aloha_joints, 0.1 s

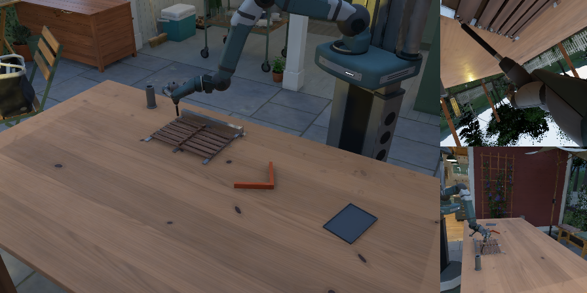R joints 30 67 94 -65 -115, 660 -382 183, 44 -88 16, 85 35 -39, 0, tips 35 64 103, 20 38 67, 5 36 68. Torso joints 711. Base. Camera 1239 1015 880, -43 -71 -55, -85 52 -1
[0.515, 1.168, 1.642, -1.130, -1.999, 0.00, 0.035, 0.064, 0.103, 0.020, 0.038, 0.067, 0.005, 0.036, 0.068, 0.711, 0.000, 0.000, 0.000]

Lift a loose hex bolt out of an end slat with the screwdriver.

[0.516, 1.165, 1.645, -1.125, -1.997, 0.00, 0.035, 0.066, 0.102, 0.021, 0.046, 0.058, 0.006, 0.044, 0.057, 0.711, 0.000, 0.000, 0.000]
